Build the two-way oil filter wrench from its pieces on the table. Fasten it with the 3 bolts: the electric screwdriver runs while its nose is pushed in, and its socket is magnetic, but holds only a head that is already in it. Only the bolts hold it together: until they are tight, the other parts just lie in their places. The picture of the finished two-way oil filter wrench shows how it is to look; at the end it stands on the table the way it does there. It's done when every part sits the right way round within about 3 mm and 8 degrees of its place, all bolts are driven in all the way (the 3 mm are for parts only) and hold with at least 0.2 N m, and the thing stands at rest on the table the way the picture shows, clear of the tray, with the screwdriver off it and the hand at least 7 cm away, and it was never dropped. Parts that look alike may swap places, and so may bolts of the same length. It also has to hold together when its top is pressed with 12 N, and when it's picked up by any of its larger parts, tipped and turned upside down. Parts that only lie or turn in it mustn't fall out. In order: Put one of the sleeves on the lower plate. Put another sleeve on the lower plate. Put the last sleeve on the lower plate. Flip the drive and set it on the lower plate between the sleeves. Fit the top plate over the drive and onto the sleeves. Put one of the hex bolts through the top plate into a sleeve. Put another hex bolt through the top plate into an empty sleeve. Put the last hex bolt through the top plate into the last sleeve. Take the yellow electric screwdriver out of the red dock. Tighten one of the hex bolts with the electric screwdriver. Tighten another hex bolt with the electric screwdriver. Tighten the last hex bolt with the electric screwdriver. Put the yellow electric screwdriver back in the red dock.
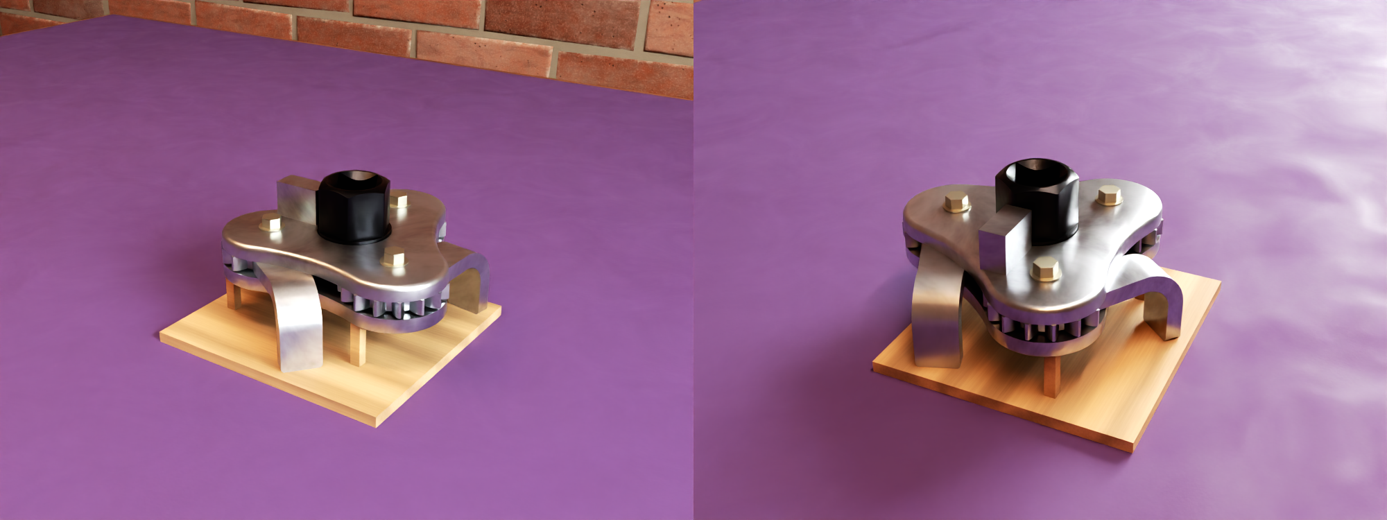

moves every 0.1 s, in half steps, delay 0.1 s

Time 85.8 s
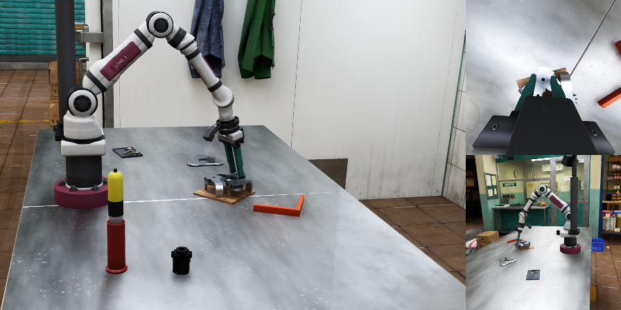C516 R516648699521597516560500420025

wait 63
R499498498
R499486496
R497470490500502500503
R495462468497512497500
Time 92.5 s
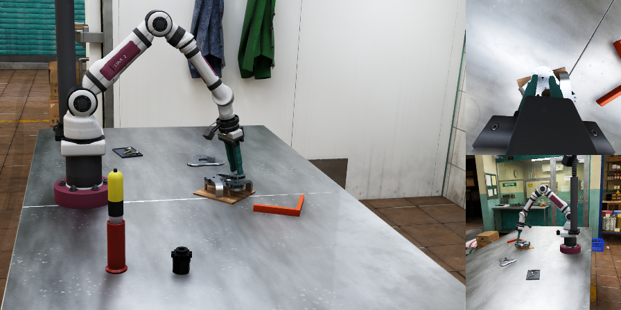C516 R516646698521597516560500420024

R492460442496524493506
R489464426495532491500
R485470421495534491503
R485478419495536491500
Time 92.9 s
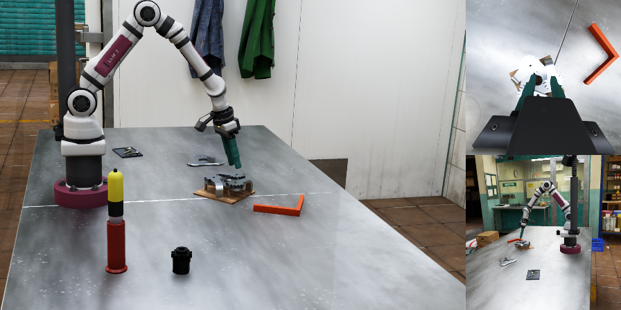C516 R514637686528596509545495411032

R484484415495536491503
R484486417493536492500
R487486418493534492500
R488490424494532493500
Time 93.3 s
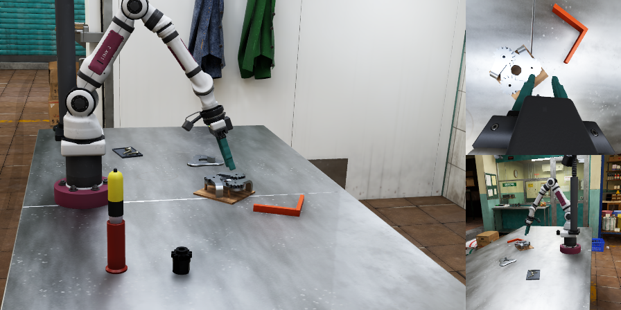C516 R510634669536593498520490403036

R488492429496530493503
R489492432496528493500
R489492434494526493500
R490492436494526493500
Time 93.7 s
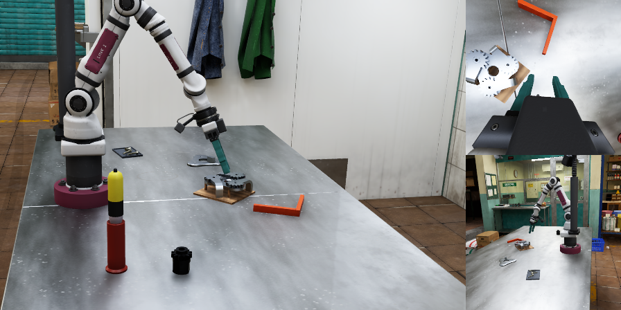C516 R508632654539591488499488401039

R490492438496526493503
R490494436496526493500
R490496436494528493500
R489496432494528493500
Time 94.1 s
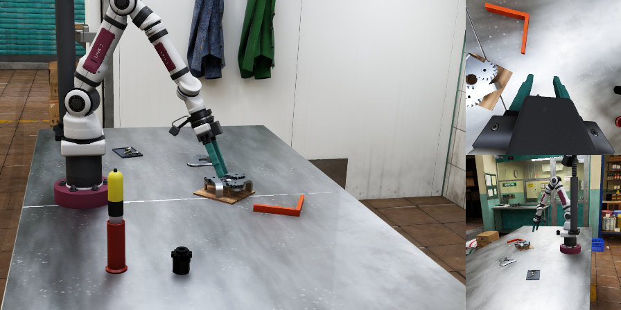C516 R505631641541589479480486403042

R488496429496530493504
R483496421495534491500
R482496416493536492500
R481498414493536490500
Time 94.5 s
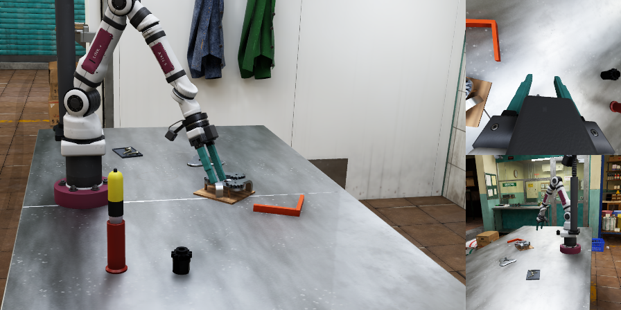C516 R502630625540586467458485411046

R483498413493536490505
R481498414493536490500
R479498414493536492500
R479500414495536491500
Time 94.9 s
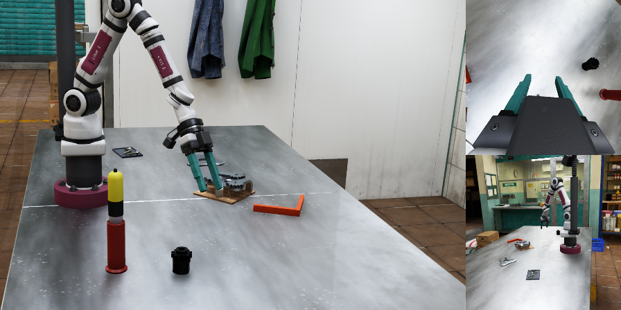C516 R498630607536581454435486425051

R479504412495538489505
R479504412493538490500
R477504415493536492500
R477506415493536492500
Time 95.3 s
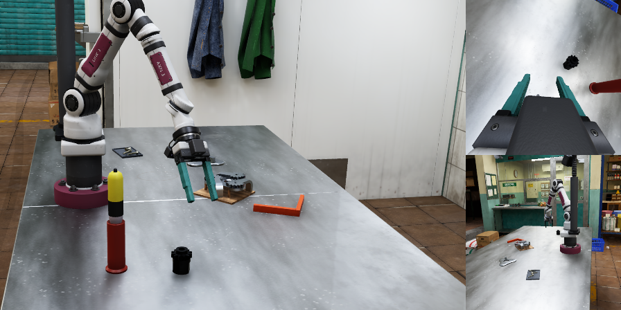C516 R494631588528578443417489445056

R477508415493536490504
R478510417493536490500
R480512416493538490500
R481516420495536491500
